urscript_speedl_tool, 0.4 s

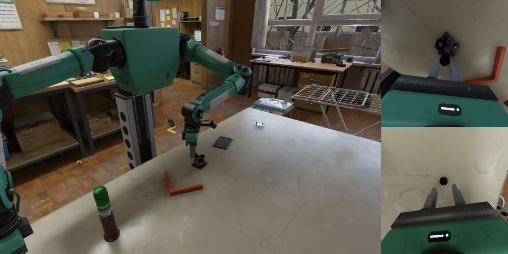R -438 538 328, 0 100 0, -73 0 69, 39. L 0 542 813, -1 100 0, -13 0 -99, 25. Base. Camera 602, -1 45 89, 100 2 0

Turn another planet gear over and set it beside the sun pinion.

speedl(in_tool([0.000, 0.000, 0.000, 0.00, 0.00, 0.00]), a=5) # right
rq_move(165) # right
speedl(in_tool([0.001, 0.002, 0.036, 0.00, 0.00, 0.00]), a=5) # left
rq_move(255) # left
set_base([0.000, 0.000, 0.000])
